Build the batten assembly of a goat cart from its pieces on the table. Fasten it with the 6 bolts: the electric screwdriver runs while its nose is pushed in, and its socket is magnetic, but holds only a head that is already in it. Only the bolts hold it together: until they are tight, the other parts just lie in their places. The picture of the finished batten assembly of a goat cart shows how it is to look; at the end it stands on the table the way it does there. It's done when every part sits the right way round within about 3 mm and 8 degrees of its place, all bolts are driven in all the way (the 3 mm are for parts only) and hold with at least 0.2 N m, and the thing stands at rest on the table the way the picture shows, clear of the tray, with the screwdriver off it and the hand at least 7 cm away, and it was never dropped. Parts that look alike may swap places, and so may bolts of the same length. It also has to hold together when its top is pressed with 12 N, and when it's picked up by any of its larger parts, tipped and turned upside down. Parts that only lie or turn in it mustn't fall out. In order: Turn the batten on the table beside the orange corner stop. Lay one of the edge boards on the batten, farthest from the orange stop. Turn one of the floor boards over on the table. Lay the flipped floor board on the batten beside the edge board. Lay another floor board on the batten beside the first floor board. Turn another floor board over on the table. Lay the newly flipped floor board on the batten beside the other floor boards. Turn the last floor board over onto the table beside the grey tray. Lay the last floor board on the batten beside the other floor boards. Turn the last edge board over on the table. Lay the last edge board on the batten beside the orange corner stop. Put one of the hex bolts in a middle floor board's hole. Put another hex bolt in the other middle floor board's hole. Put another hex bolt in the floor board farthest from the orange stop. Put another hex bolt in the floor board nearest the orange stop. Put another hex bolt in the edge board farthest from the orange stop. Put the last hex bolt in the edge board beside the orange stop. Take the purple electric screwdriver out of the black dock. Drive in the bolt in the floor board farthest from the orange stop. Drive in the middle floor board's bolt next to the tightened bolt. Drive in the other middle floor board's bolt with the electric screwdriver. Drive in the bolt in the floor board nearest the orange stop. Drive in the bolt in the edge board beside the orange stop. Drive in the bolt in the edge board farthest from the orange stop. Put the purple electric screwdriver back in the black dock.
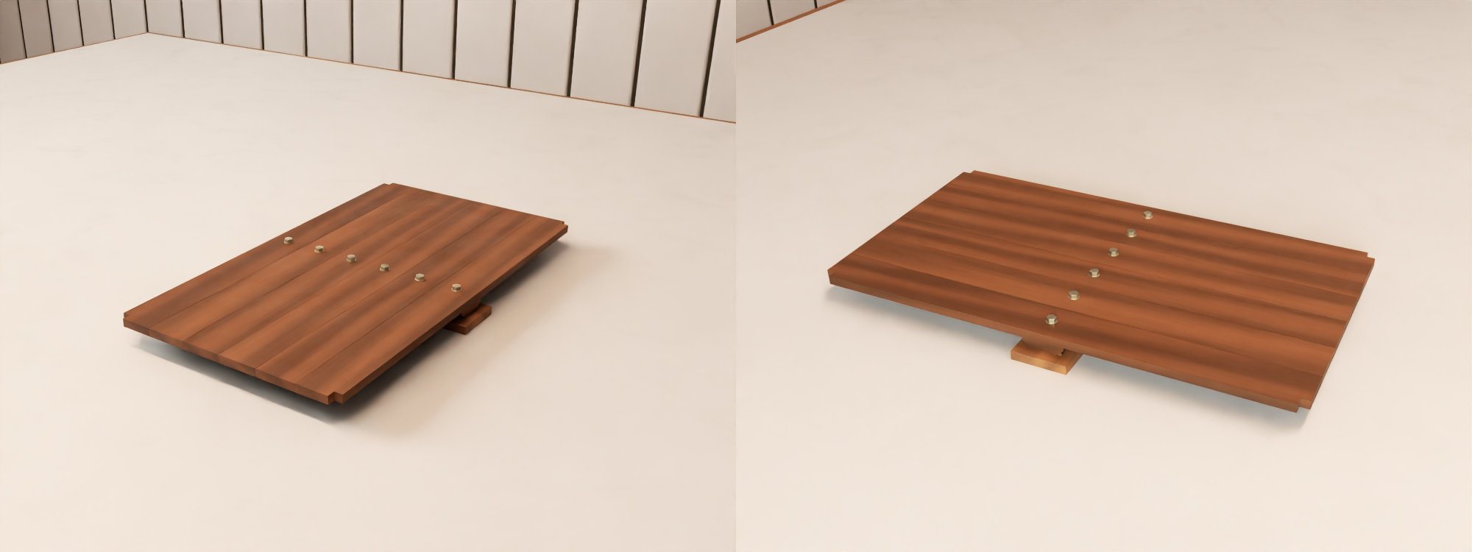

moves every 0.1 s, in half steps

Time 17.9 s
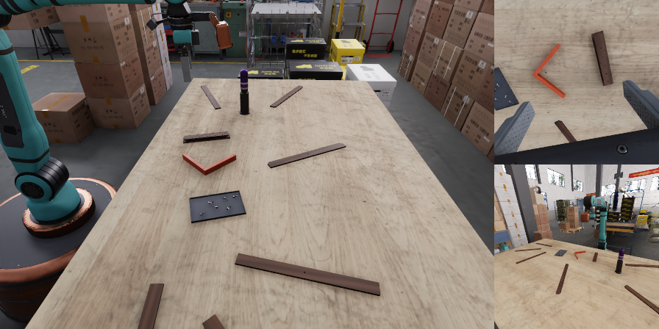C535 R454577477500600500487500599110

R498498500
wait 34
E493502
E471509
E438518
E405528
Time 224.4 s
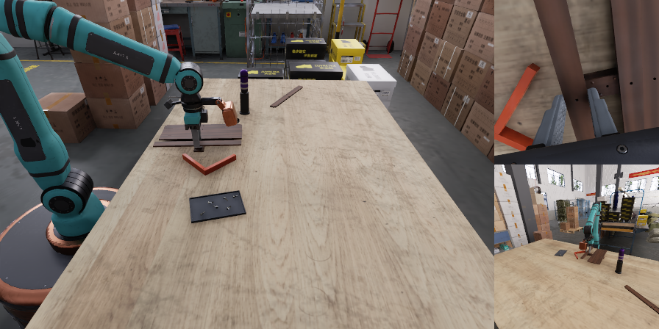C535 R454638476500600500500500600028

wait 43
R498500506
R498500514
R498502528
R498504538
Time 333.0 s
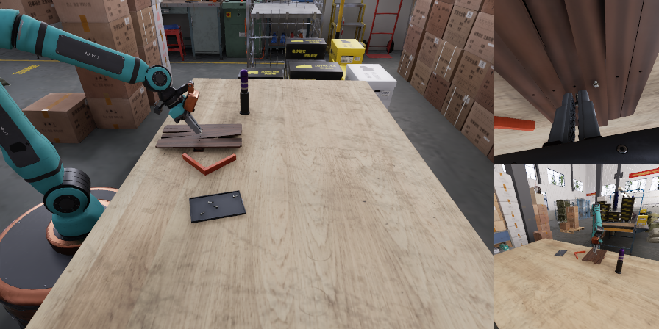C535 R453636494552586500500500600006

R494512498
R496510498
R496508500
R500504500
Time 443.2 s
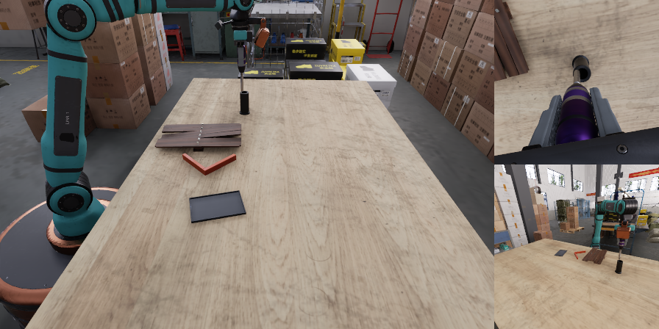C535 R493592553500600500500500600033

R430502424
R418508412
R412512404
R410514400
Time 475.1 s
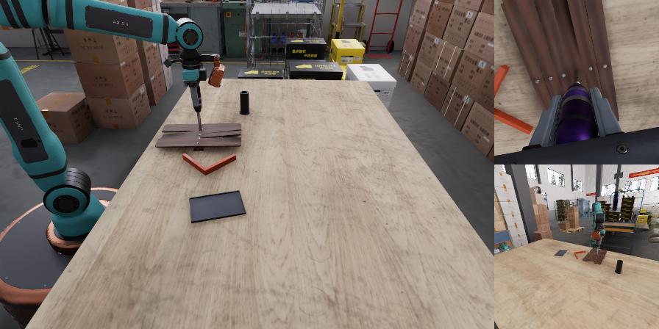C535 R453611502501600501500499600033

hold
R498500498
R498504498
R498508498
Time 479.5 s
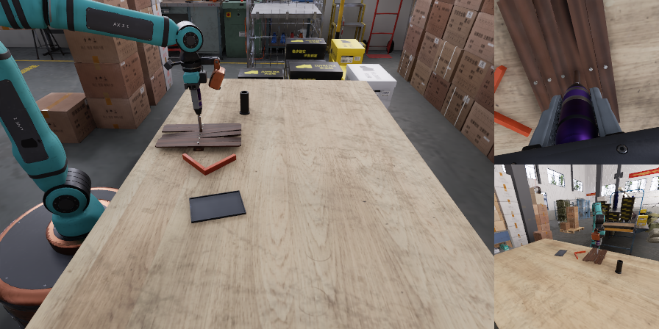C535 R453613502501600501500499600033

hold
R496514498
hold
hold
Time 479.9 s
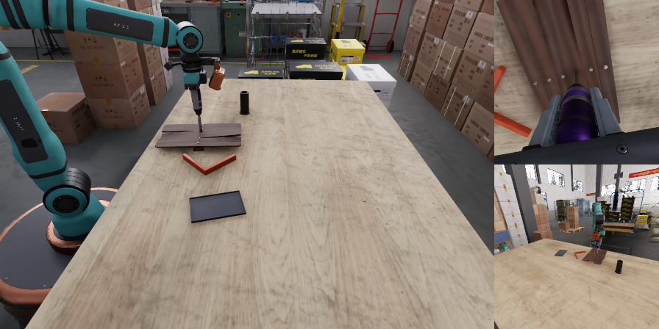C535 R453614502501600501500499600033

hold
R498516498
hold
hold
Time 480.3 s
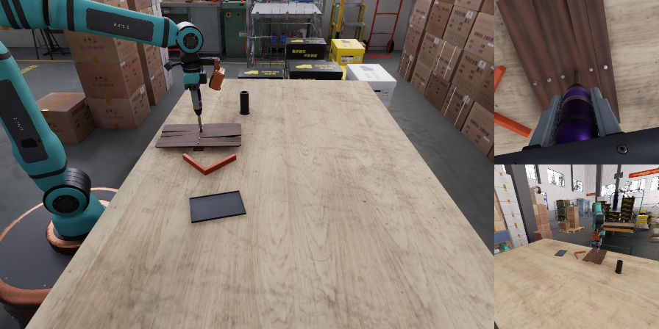C535 R453614502501600501500499600033

hold
hold
hold
R496516500
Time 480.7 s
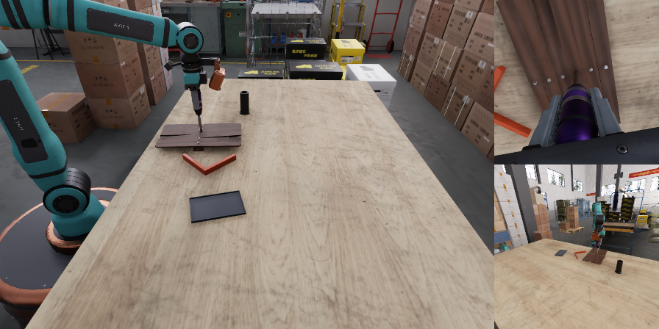C535 R453614502501600501500499600033

hold
hold
hold
hold
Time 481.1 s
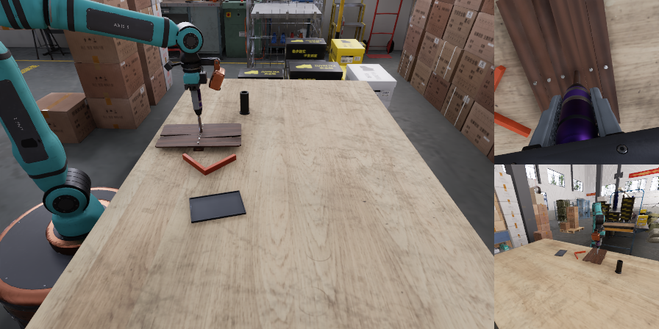C535 R453614502501600501500499600033

hold
hold
hold
hold
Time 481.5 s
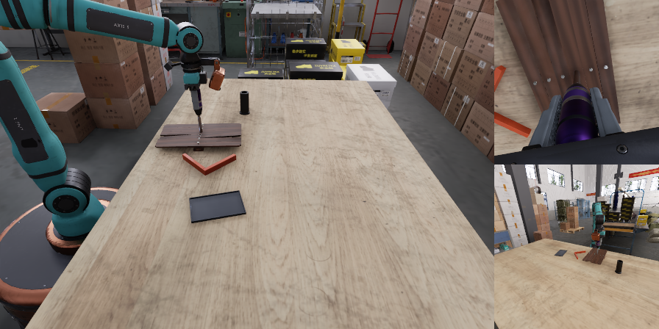C535 R453614502501600501500499600033

hold
R496514498
R496506498
R496496498
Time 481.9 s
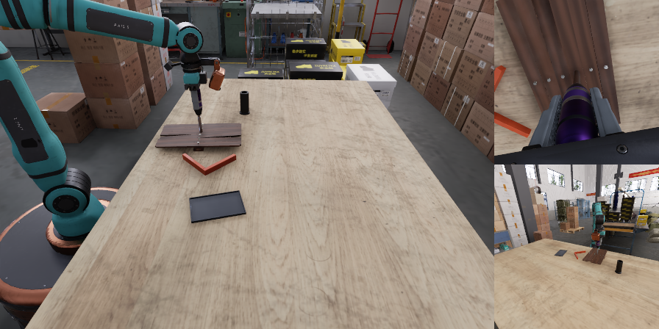C535 R453614502501600501500499600033

R496494498
hold
R496502498
hold
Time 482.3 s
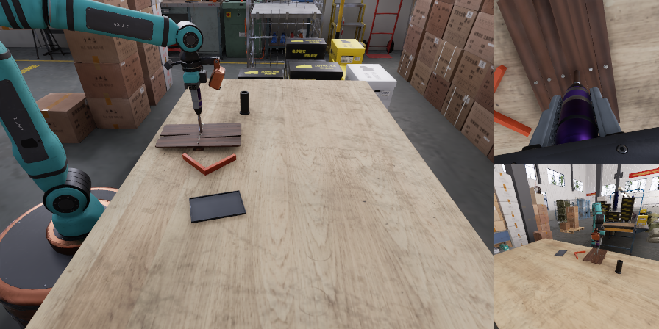C535 R453613502501600501500499600033

hold
hold
hold
hold
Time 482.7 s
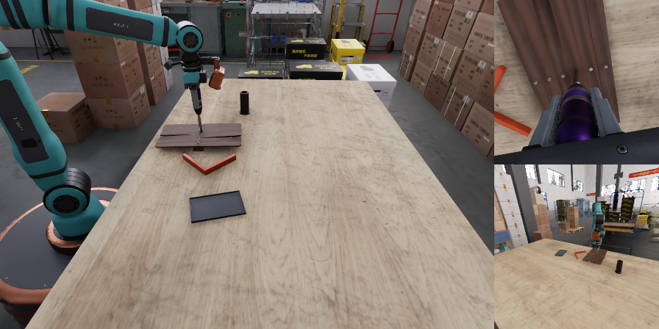C535 R453613502501600501500499600033

hold
hold
hold
hold
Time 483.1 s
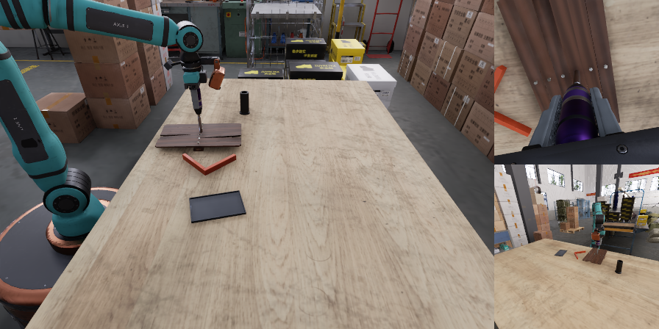C535 R453613502501600501500499600033

hold
hold
hold
hold
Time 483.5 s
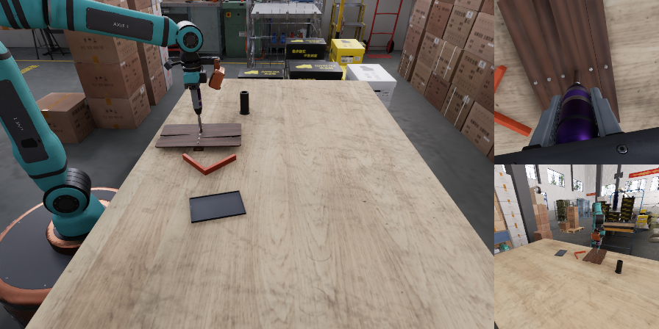C535 R453613502501600501500499600033

hold
hold
hold
R496500496500500502500
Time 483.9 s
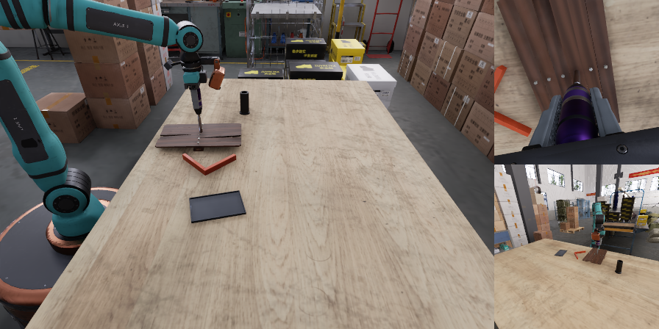C535 R453613502501600501500499600033

R496498492504500502500
R496498486512500502500
R496498478520500502500
R496498472526500502500
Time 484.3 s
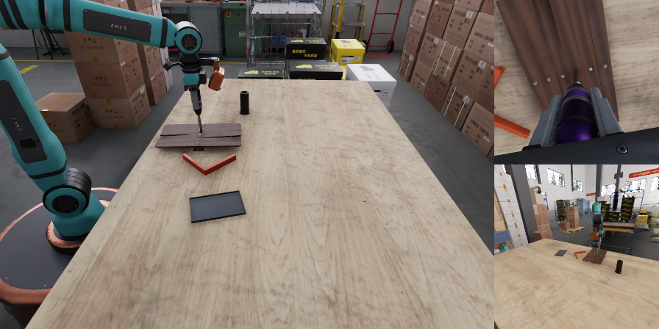C535 R453613500501600508500492600033

R496500468528500502500
R496500464530500500500
R498502464532500500500
R498502466530500500500
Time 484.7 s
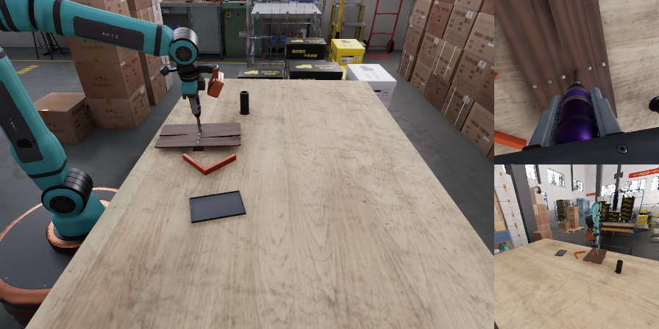C535 R453614495500596528500472596033

R500504472524500500500
R500504478520500500500
R498502482516500500500
R498498486512500500500
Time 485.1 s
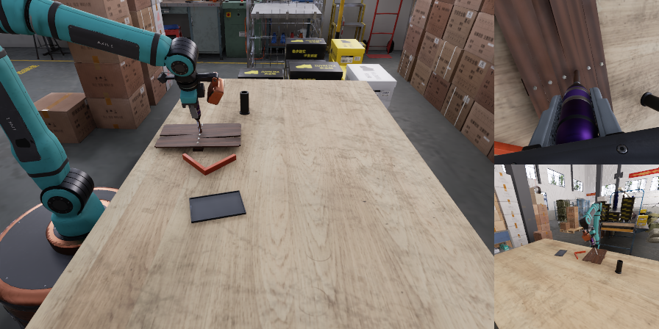C535 R453615490500591541500459591033

R498494490508500500500
R500486498498500500500
R500480504492500500500
R502472514476500500500
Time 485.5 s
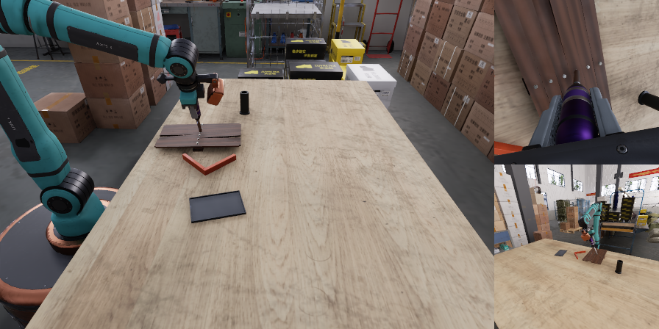C535 R453614490500591542500458591033

R504464522462500498500
R506464526450500498500
R506474524446500498500
R506484516454500500500
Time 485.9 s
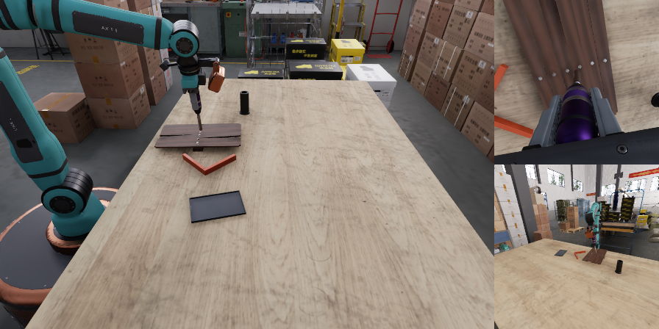C535 R454609493501599517500483599033

R506492512466500500500
R504494506480500500500
hold
hold
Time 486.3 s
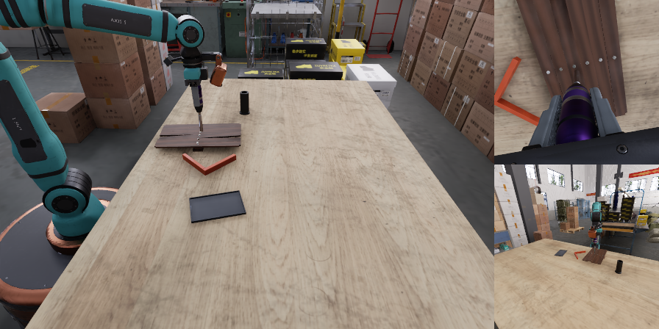C535 R455608495501600501500499600033

hold
hold
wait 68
R494498498
R490502496
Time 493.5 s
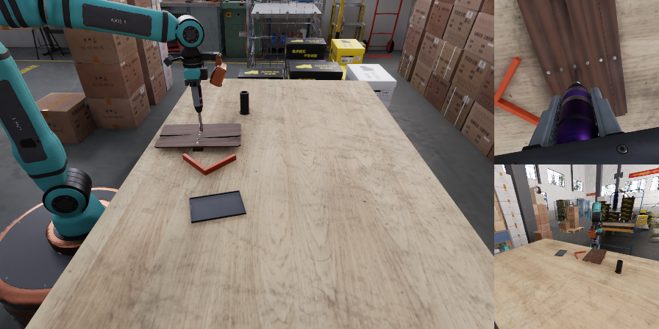C535 R455608495501600501500499600033

R486504496
R486504496
R488504496
R492506498
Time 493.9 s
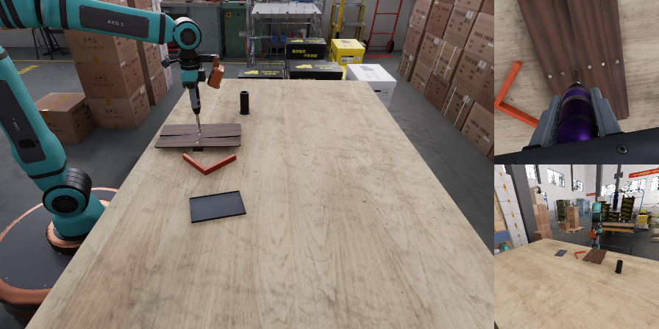C535 R453610494501600501500499600033

R494508500
R496506502
R498506500
R498504498
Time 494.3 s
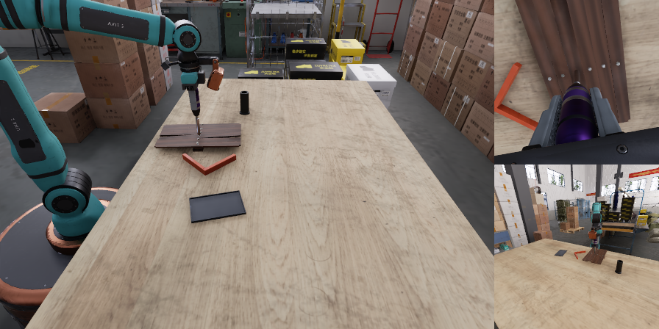C535 R452611495501600501500499600033

hold
R498496500
hold
hold
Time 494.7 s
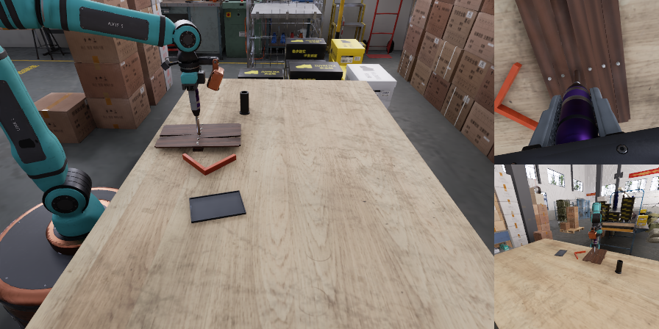C535 R452611495501600501500499600033

hold
hold
hold
hold
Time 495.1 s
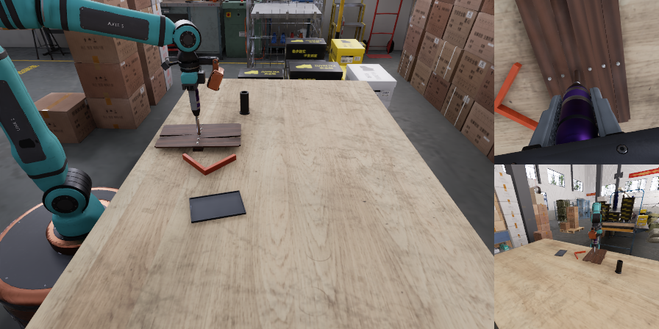C535 R452611495501600501500499600033

hold
hold
R500496498
R500498496
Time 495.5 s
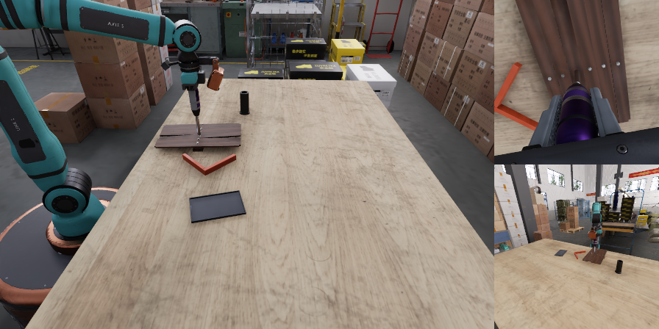C535 R453611495501600501500499600033

hold
hold
hold
hold
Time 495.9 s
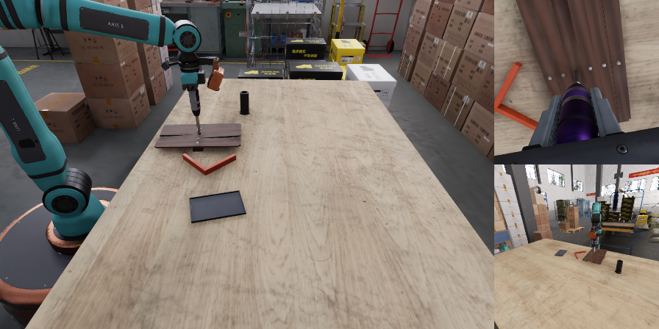C535 R453611494501600501500499600033

hold
hold
hold
R498500500
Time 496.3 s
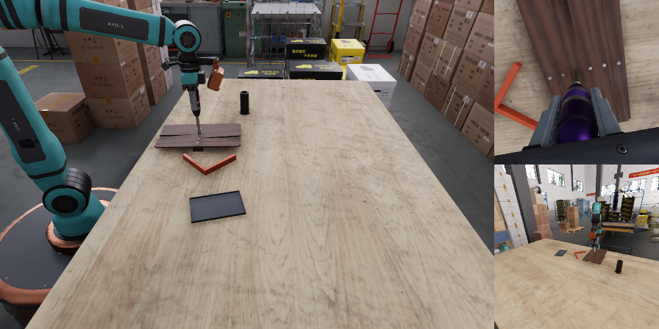C535 R453611494501600501500499600033

hold
R498502500
R498504498
hold
hold
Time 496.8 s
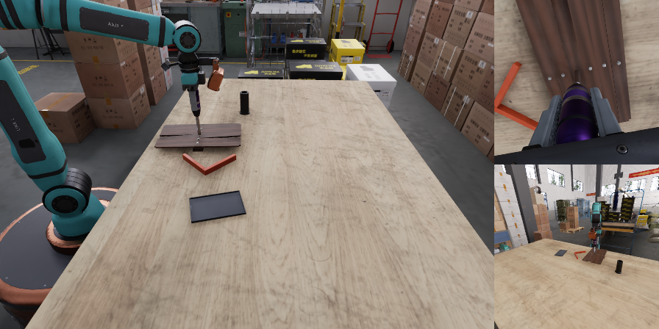C535 R453612494501600501500499600033

R498502500
R498504500
hold
hold
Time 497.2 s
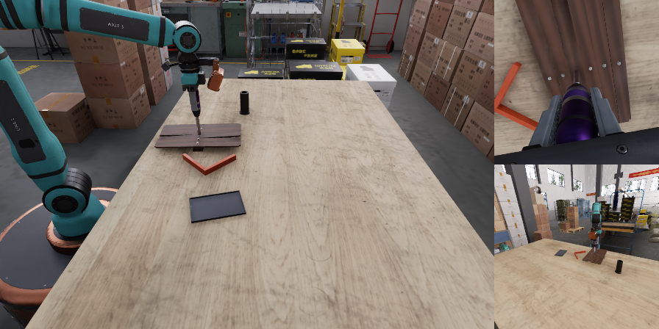C535 R453612494501600501500499600033

hold
hold
hold
hold
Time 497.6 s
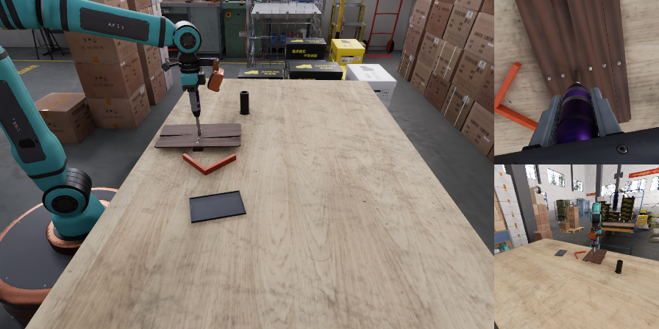C535 R453612494501600501500499600033

hold
hold
hold
hold
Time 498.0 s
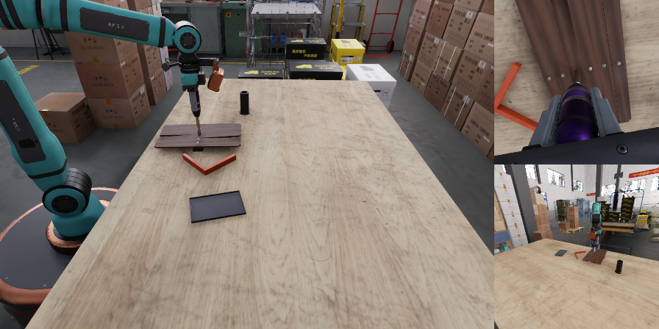C535 R453612494501600501500499600033

hold
R498504498
R498506498
hold
hold
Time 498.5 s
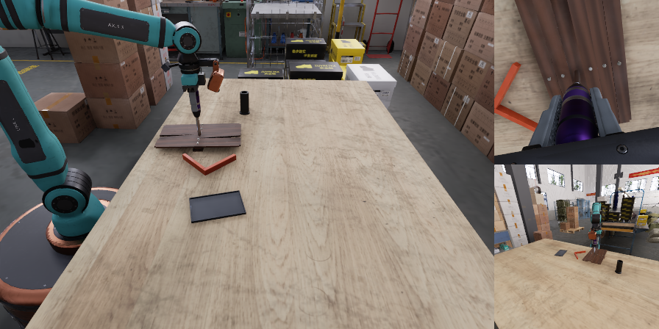C535 R453612494501600501500499600033

R498504500
hold
hold
hold
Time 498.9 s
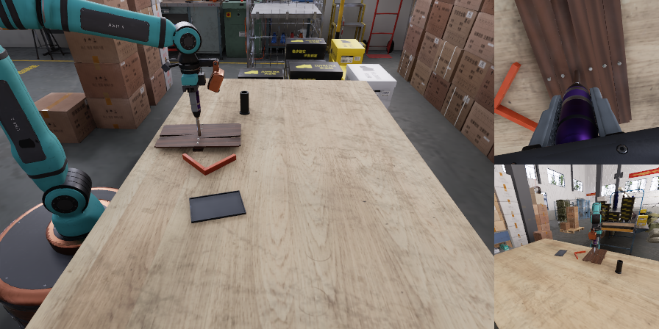C535 R453613494501600501500499600033

hold
hold
R498504498
R498508498
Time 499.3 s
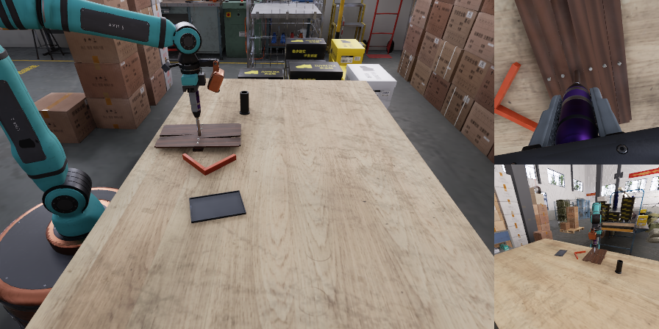C535 R453613494501600501499499600033

R498512498
R498512500
R498512500
R498512500
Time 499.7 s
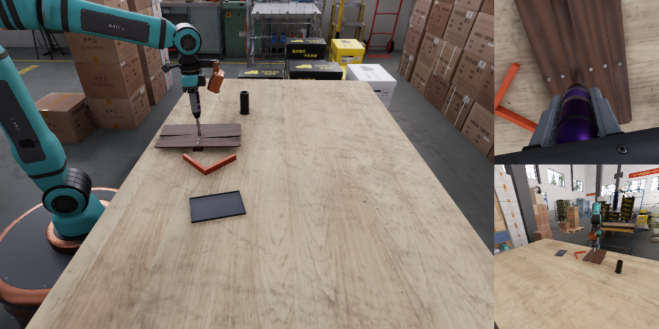C535 R453613494501600501500499600033

R498514498
hold
R498514498
R498516500
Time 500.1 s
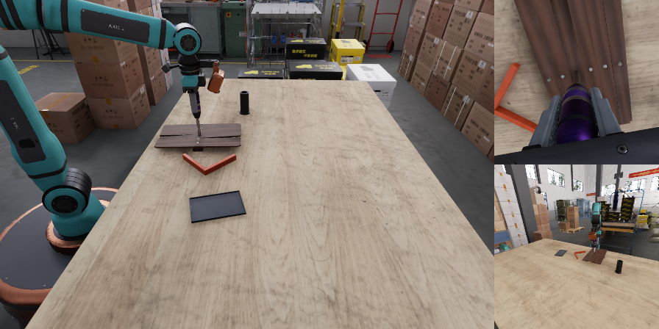C535 R453613494501600501500499600033

hold
hold
hold
hold
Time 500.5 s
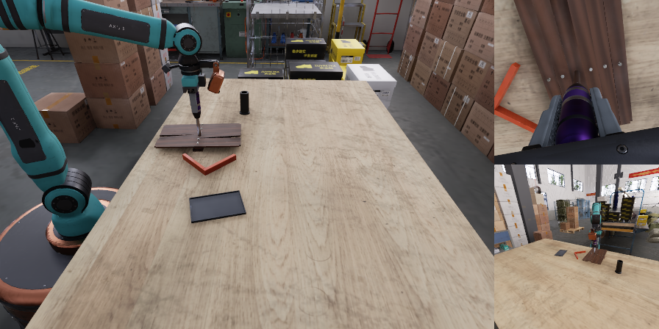C535 R453614494501600501499499600033

hold
hold
hold
R498516498
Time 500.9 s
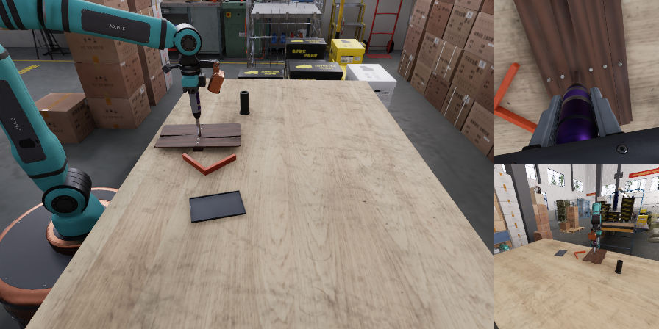C535 R453614494501600501500499600033

hold
hold
hold
hold
